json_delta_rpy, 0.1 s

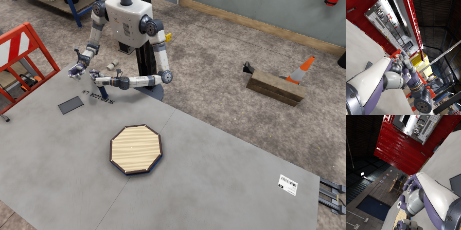R 581 -7 239, 32 93 20, 94 -33 3, 5, tips 18 32 107, 18 62 108, 6 44 74, -10 40 66, -21 39 60. L 497 -10 195, -18 -98 10, -98 17 -14, 0, tips 36 -60 107, 20 -36 77, 5 -35 73, -9 -31 68, -23 -30 66. Base. Camera 1025 839 1048, -50 -22 -84, -47 88 5

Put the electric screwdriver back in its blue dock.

{"left": {"grip": 0.51, "thumb": {"thumb_x": -6.0, "thumb_y": 22.3, "thumb_z": 2.9}, "index": {"index_x": 0.7, "index_y": -28.3, "index_z": 9.0}, "middle": {"middle_x": -0.5, "middle_y": -25.1, "middle_z": 17.3}, "ring": {"ring_x": -1.6, "ring_y": -24.0, "ring_z": 24.2}, "little": {"little_x": -2.9, "little_y": -14.9, "little_z": 21.9}}}
